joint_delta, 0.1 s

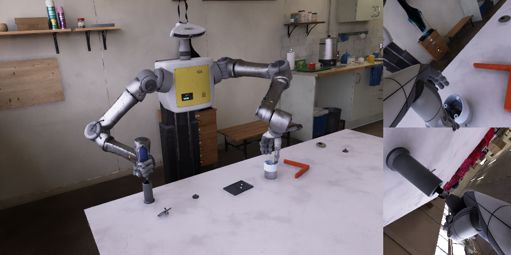R joints -17 51 -20 118 -54 -46 6, 503 -490 917, 57 -82 -3, 81 57 -10, 0, tips 23 65 115, 22 42 73, 6 40 72, -10 36 71. L joints 87 32 -98 77 121 -95 -143, 600 145 870, 0 0 -100, 95 -31 0, 84, tips 10 -1 134, 25 -100 136, 7 -101 136, -11 -101 132. Torso joints 727. Base. Camera 1575 -759 1427, -85 43 -29, 47 88 -7

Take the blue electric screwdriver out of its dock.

R507543510566578455451500t501506496i500506490m500506492r499510485 L501501500501501500501499t500500500i501500500m500499500r500500500 T499 B500500500
